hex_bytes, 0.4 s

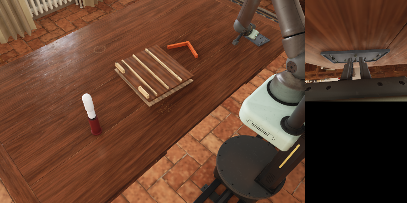R 588 937 1272, 58 66 49, -65 1 76, 14. Base. Camera 963, 0 77 63, 100 0 0

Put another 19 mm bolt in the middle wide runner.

83A80082C800800800DED800800800
